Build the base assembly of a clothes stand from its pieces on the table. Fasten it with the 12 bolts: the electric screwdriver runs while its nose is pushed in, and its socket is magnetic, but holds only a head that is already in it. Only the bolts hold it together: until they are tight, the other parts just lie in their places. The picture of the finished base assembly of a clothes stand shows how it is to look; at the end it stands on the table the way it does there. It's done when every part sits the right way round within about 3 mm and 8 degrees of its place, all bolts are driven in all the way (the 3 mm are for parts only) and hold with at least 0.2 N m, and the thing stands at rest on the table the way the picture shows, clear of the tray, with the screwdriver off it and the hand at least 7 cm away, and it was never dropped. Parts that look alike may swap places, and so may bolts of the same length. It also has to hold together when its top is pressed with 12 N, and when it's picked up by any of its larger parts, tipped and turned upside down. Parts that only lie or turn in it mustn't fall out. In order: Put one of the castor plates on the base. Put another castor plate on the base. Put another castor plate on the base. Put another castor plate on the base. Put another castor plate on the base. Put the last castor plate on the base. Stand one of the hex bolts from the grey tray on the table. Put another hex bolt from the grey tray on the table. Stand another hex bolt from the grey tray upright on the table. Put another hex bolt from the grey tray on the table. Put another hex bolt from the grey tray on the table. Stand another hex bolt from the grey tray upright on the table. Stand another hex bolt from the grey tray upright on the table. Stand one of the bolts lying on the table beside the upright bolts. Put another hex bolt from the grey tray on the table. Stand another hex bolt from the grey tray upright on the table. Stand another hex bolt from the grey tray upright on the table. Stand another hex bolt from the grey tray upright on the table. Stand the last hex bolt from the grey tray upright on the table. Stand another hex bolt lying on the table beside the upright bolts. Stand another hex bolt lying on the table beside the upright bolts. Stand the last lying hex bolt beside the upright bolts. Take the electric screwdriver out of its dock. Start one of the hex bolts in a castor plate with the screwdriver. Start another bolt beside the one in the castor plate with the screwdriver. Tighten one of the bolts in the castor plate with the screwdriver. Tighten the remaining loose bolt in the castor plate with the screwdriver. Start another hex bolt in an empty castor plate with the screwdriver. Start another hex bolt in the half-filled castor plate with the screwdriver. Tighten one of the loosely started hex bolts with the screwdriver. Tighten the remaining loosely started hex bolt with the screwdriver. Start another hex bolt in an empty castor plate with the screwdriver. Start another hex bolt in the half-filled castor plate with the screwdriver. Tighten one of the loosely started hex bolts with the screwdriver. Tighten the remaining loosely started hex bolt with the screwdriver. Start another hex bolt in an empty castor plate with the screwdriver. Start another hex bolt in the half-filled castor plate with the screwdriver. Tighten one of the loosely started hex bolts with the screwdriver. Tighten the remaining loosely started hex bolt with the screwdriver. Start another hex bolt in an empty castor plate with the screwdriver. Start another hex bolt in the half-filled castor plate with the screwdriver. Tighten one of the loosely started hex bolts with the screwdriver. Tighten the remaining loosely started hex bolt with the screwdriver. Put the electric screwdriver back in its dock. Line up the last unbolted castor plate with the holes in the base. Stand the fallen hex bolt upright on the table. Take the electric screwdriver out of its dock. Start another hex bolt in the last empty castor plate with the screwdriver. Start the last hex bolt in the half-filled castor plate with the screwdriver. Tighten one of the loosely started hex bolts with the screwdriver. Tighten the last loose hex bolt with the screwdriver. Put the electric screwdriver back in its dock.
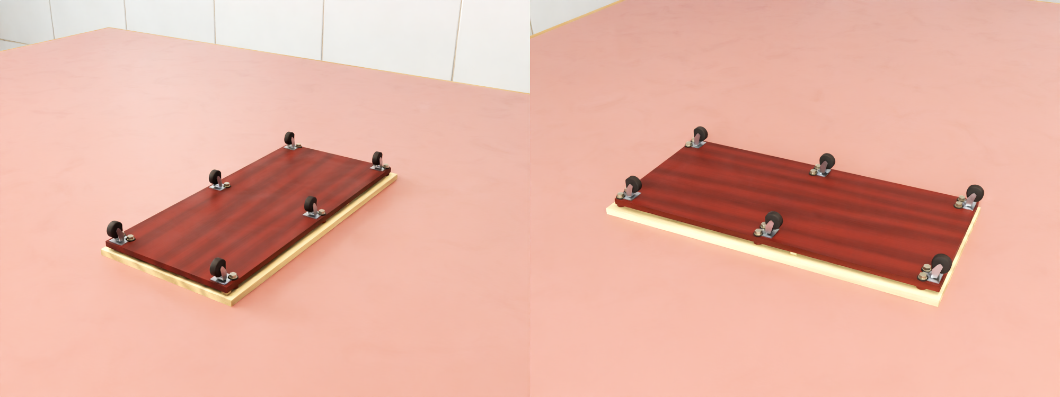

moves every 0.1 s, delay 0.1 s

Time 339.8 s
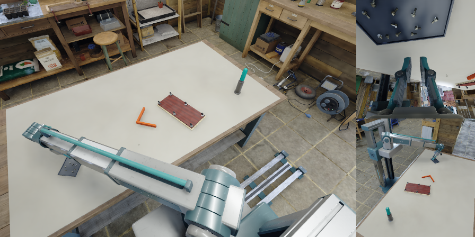C552 R371710349549587493515500599017e365656343

R494502502501454494500
R494502502502453493500
R494502503503453493500
R493501503505454493500
R493502503506454493500
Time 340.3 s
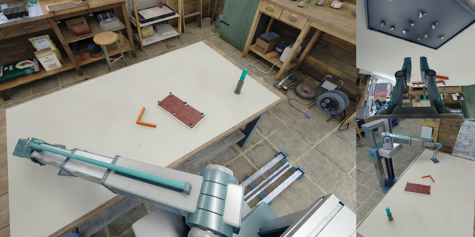C552 R368711350550583526454501589017e363658328

R492502502508454493500
R492502502510454493500
R491501502511455494500
R491501502513455495500
R491502502513455496500
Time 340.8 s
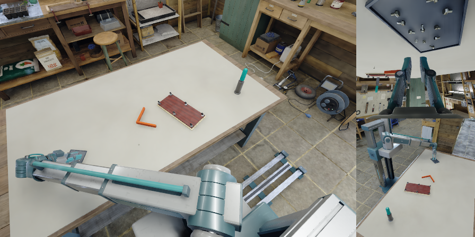C552 R365711351530574560411501545017e372663311

R490502502515455498500
R490502502515456500500
R490502501516456502500
R490502500516456504500
R490502499515458506500
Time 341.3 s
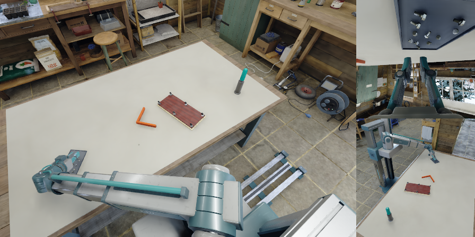C552 R361712353490560580401501486017e390670302

R491503499514460507500
R492504499512464508500
R494504498510468508500
R496504498507473507500
R497506498505478506500
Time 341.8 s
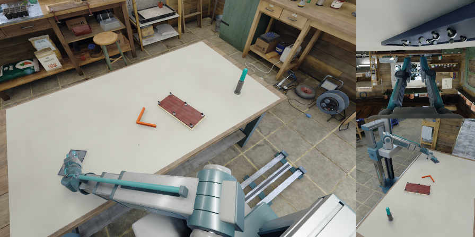C552 R358713353444541572421501438017e411679306

R498509499503485504500
R499511499502491503500
R500509500501495501500
hold
R500502500
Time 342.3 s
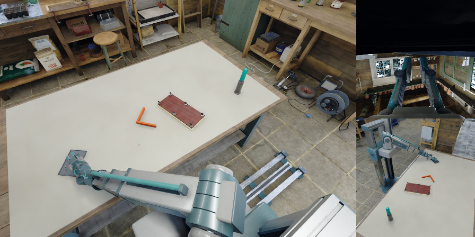C552 R357716352428534560436501423017e418684310

hold
hold
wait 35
R500500500500500500493
R500501499
R501503499
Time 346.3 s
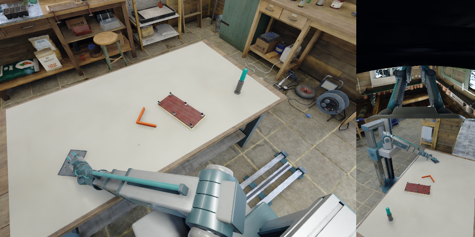C552 R357716352428534560437501423015e418685311

R501505498
R501505498
R501505498
hold
R501503500
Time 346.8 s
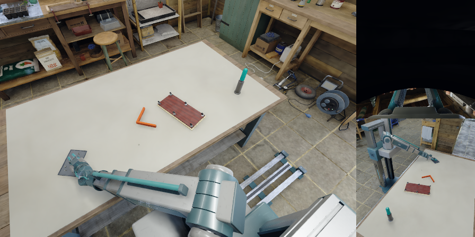C552 R357718352427534560437501423010e419686310

R502501502
R503501503
R503500504
R503500503
hold
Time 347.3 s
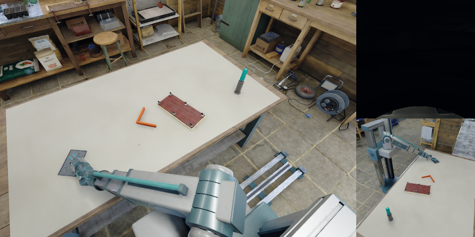C552 R358719352427534560437501423010e419687311

hold
R500500500500500500510
R499499499
R498497499
hold
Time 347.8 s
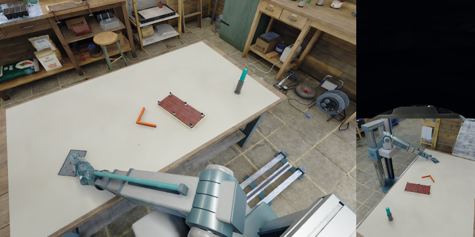C552 R358718352427534560437501423014e420687311

hold
hold
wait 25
R500500499500500500490
R499501499
R499502499500501500500
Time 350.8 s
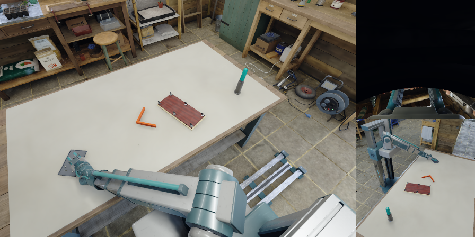C552 R358718352427534560437501423019e419686311

R499503499
hold
R501502501
R502501503
R503501504
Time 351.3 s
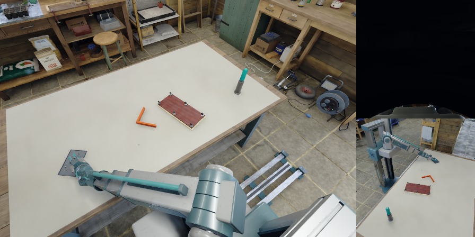C552 R357718352428534560436501423010e419687310

R503500504
hold
hold
hold
R500500500500500500510
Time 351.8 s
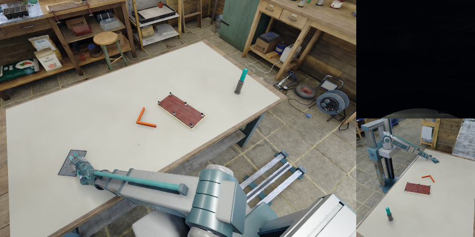C552 R358719353428534560436501423010e420687311

R499498499
R499497498
R499497498
hold
hold
